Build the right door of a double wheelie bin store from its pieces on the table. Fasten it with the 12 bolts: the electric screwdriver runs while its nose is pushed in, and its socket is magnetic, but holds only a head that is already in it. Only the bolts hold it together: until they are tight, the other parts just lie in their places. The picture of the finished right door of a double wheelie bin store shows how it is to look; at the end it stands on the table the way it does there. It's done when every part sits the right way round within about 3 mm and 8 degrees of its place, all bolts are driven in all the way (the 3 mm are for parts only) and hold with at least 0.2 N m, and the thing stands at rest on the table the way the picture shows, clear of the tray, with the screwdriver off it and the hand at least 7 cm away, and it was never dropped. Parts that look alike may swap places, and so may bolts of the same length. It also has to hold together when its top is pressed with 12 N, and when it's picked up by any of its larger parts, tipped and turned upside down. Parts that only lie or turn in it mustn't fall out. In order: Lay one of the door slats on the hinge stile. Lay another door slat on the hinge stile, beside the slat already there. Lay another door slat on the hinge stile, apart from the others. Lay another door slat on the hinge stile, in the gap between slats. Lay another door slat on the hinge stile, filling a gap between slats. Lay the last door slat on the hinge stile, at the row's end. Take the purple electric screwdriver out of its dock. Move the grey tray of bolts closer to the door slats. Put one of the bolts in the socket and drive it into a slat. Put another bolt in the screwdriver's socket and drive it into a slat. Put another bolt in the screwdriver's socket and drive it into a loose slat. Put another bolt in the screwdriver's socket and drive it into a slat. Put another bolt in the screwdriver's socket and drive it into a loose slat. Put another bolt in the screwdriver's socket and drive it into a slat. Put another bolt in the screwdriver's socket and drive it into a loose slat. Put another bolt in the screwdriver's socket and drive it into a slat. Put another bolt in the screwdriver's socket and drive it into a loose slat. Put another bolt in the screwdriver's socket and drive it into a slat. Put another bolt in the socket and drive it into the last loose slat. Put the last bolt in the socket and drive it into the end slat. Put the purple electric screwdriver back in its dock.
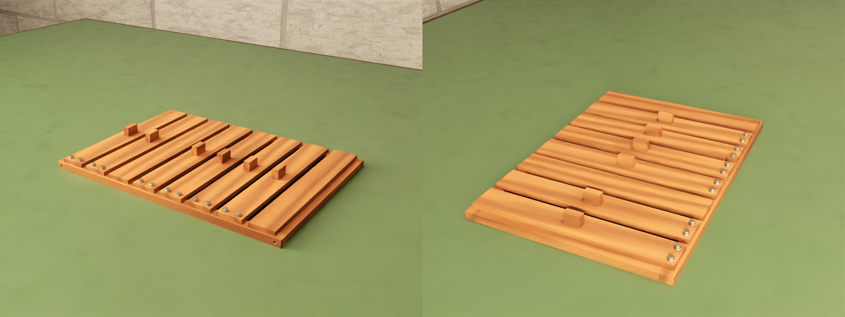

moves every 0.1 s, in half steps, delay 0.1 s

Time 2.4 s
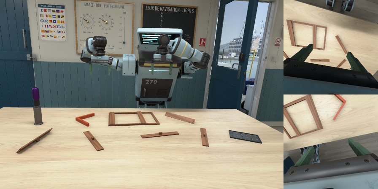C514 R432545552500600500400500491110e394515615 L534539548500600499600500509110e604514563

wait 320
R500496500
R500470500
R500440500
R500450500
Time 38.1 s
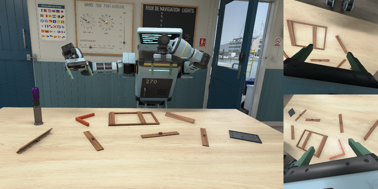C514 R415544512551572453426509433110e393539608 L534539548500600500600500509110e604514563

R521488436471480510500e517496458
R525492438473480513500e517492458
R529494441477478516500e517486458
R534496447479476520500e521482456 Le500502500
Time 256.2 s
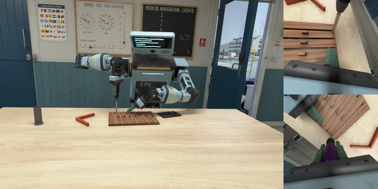C514 R460576548499600500458500409034e392526584 L479606547426567506509501600000e593577567

hold
hold
hold
hold
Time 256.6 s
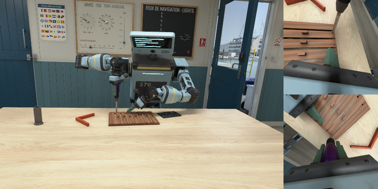C514 R460576548499600500458500409034e392526584 L479606547426567506509501600000e593577567

hold
hold
hold
hold
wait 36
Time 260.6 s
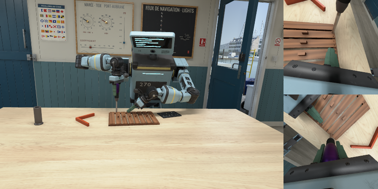C514 R460576548499600500458500409034e392526585 L479606547426567506509501600000e593577567

hold
hold
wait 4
R502504499
R502498499
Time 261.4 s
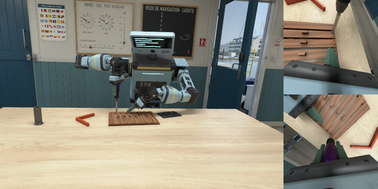C514 R460576548499600500457500409034e392526585 L479606547426567506509501600000e593577567

R500490500
R500484500
R500476500
R500468500
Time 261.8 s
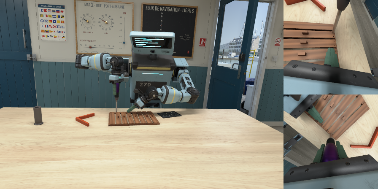C514 R460574548500600500458500409034e392525585 L479606546426567506509501600000e593577567

R499466498 L501496502
R501466497 L501480502502500499514
R502468499 L521468503492504493509
R501466502 L552470505475512481500
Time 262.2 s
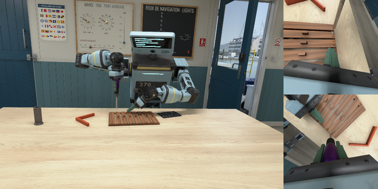C514 R460567548500600500458500409034e393523584 L480603547426567506509501600011e594575566

R500472500 L580482509460522469500
L598494513454530461500e556430487
L607502513453534454500
L611504512454536452500
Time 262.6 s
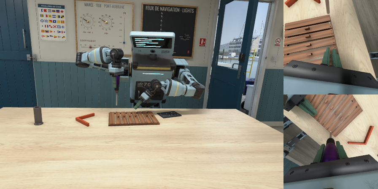C514 R460563548500600500458500409034e393522584 L495600548441581496525522594008e603565564

L609504513459538449500e538430496
L611502512464540446500
L611502512470542444500
L612502513473544442500e521436503
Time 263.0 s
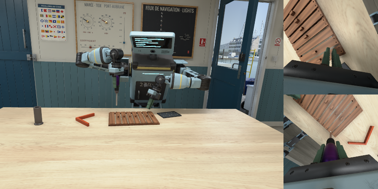C514 R460563548500600500458500409034e393522584 L518600551470593481559534573008e612550564

Re501494502 L610500514479542439500
L610498514483542439500
L587504513488534450500
L554518509496520469500
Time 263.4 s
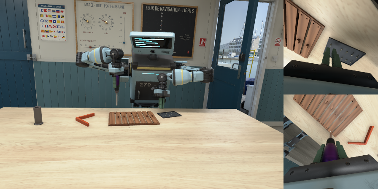C514 R460563548500600500458500409034e393522585 L544600554506594467590509542008e617536565

R500498500 L525520505499508485500
hold
hold
hold
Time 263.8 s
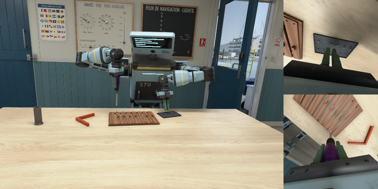C514 R460563548500600500458500409034e393522585 L548603555514593465593500536008e617537565

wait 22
L500502500
L501512497
L502522495500502500500
L504526491
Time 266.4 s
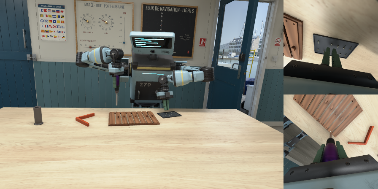C514 R460563548500600500458500409034e393522585 L548605555513593465593500536008e617538565

L504524491
L503518492
L502512495
hold
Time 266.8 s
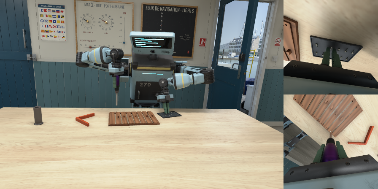C514 R460563548500600500458500409034e393522585 L549609553513593465593500536008e617541565

hold
hold
L500504500500500500492
hold
hold
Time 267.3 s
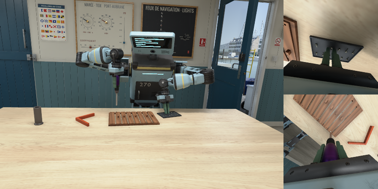C514 R460563548500600500458500409034e393521585 L549609553513593465593500536002e617541565

hold
hold
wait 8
R504498500500498500500 L500502500e500494500
R523498502500494500500 L499492503
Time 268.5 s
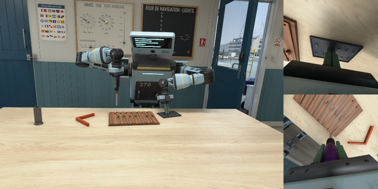C514 R460563548500600500458500409034e393522585 L549609553513593465593500536002e617541565

R547496505500488500500 L496482506499498503500
R575492507500480500500 L495472507502490517500
R595488506500476500500 L495472507508478534500
R603488509500474500500e573466441 L494476505514466551500
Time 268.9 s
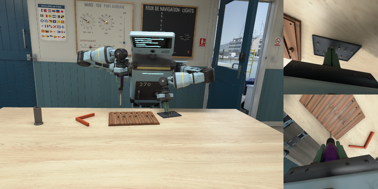C514 R469562549500600500466500406034e399519578 L548606554510593466592504538002e619539566

R602490512499472498500 L493480504520458562500
R600490513499472498500 L493482504526456565500e589536561
R600492513500474500500e587476454 L496484500531454563500
R598492513500474500500 L499488498537456560500
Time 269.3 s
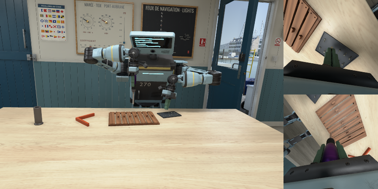C514 R491560551500600500485500401034e416513566 L547601555478595478569531565002e636545576

R598492513499474498500 L503490496543458559500
R602494512499472498500e596484468 L504496498548460556500
R606492510500472500500 L505502497554464554500
R603492509500474500500 L504504496559468551500
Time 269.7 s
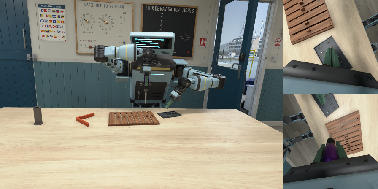C514 R515559554500600500508500400034e441508557 L547599554440580496526524593002e651556592

R601496510499474498500e598496487 L502504495562470547500
R597500507499474498500 L491504496555478538500
R589504507500478500500 L481506498542486526500
R555516504500486500500e555506497 L470504499523494515500
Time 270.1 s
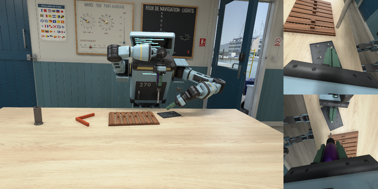C514 R537559556500600500527500404034e463508554 L547600553418556511505488599002e651565597

R521526501 L468502503
R502518499 L477500503
L490500503
hold
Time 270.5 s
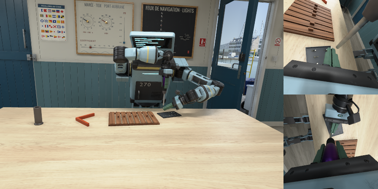C514 R542563556500600500531500405034e465510554 L542601554415551513504481598002e649567595

hold
hold
hold
hold
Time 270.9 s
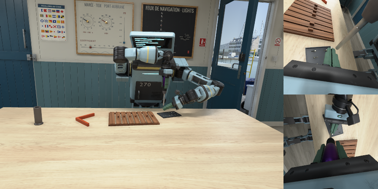C514 R542563556500600500531500405034e465510554 L542601554415551513504481598002e649567595

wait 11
R499500498
R498500496
R496502493
R495506489
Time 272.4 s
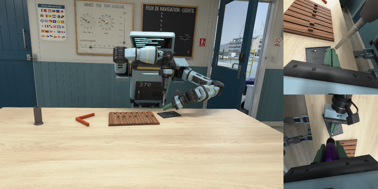C514 R542563556500600500531500405034e465510554 L542601554415551513504482598002e649567595

R495508489
R496508493
R498506496
hold
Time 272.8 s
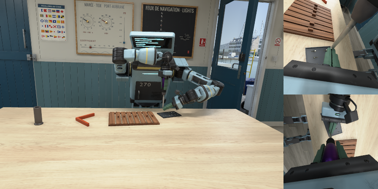C514 R541565554500600500531500405034e464511553 L542601554415551513504482598002e649567595

R498502501 L500498500
R497502499
R499500498
R503500496
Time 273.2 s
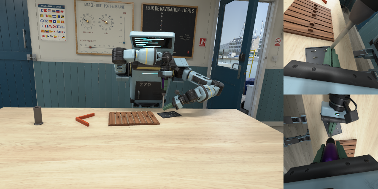C514 R541565553500600500531500405034e463512553 L542601554415552513504482598002e649567594

L502500499494500501500
L501500497483500502500
L499498498477500503500e510492511
R499498503 L500498500476500501500
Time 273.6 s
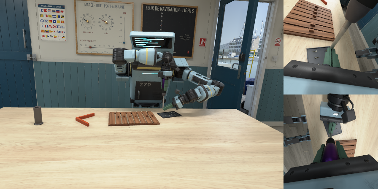C514 R541565553500600500531500405034e464512553 L542601553415552509504490599002e650567595

L502498499482500500500
L502500499491500500500
L500498500
hold
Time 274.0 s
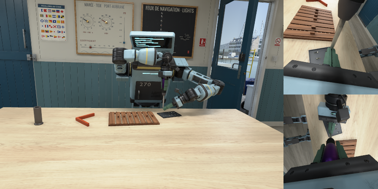C514 R541565553500600500531500405034e464512553 L542601553415553503504501600002e651565597

hold
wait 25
L500500500500500500514
L500500500500500500508
hold
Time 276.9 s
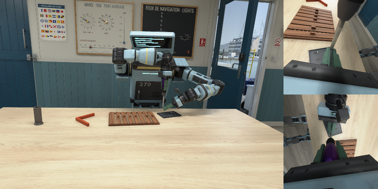C514 R541565553500600500531500405034e464512553 L542601553415553503504500600012e651565597

hold
L503500501
L513492500
R498498501 L529480499500500500491
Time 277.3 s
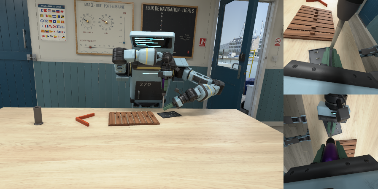C514 R541566553500600500531500405034e464512553 L542601553415553503504500600010e651565597

R482498500500504500500 L546468497
R462496496500510500500 L549460496
R439494495500518500500e439492504 L503470492499500498500
R422494496500522500500 L445486492500502496500
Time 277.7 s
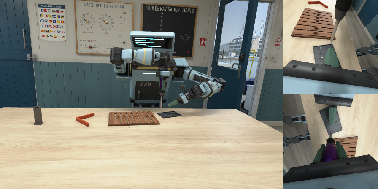C514 R536565553500600500526500403034e460512553 L551594552415553502503501600000e656562602

R415494496500524500500 L410500494501502493500
R413496496500524500500e417498517 L407506493501502493500
R414494498501524502500 L407508493499502494500e439496428
R415496500501524502500 L408508495499502494500
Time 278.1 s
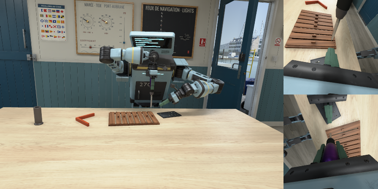C514 R515565552500600500506500400034e438511556 L530594551418557504505500600000e643562586

R415494496500524500500 L407506493499502494500
R412496495500524500500 L409510492499500494500
R414494494500524500500e422506537 L407508493498500492500
R417494495501524502500 L405508494498502492500
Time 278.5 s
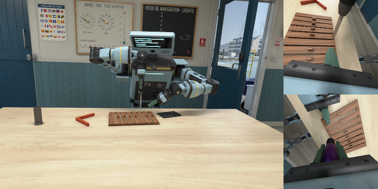C514 R499564551500600500490500400034e425512561 L513596549420560505506500600000e631561576

R417496495501524502500 L407508493499502494500e411490453
R416498493500524500500e429516546 L408510490499502494500
R416496493500524500500 L408506490499502494500
R414496494500524500500 L408506495499500494500
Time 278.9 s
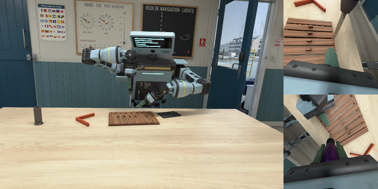C514 R479563550500600500470500405034e406516573 L490597547424565506509501600000e606559564

R420504496501522502500 L429522497500500496500
R428510496501518502500 L456532497
R455516496500512500500 L483536497499500498500
R481520498 L495530498
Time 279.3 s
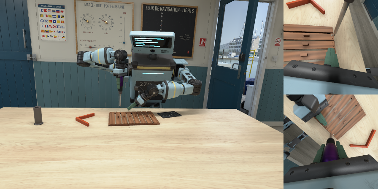C514 R464566549500600500458500409034e396521582 L479603547426567507509500600000e595562562

R498512501 L501518497
R503504501 L503512501
hold
hold
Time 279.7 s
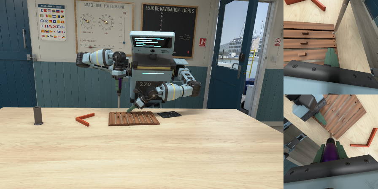C514 R464567549499600500458500409034e395522582 L479606546426567506509501600000e595563563

L500504500
hold
hold
hold
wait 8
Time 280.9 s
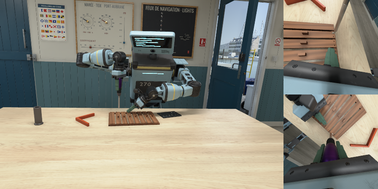C514 R464567549499600500458500409034e395522582 L479606546426567506509501600000e595563563

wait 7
R500500500
R499506498e501496502
R499512498
R500514500
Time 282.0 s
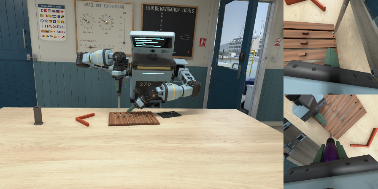C514 R464569549499600500457500409034e395522582 L479606546426567506509501600000e595563562

R500516500
R500514500
R500510500
R500508500
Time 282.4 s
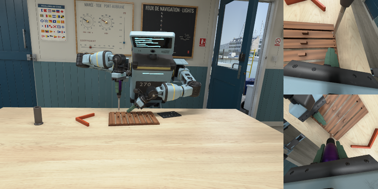C514 R464572549499600500458500409034e395523582 L479606546426567506509501600000e595563562

hold
R500502500
hold
hold
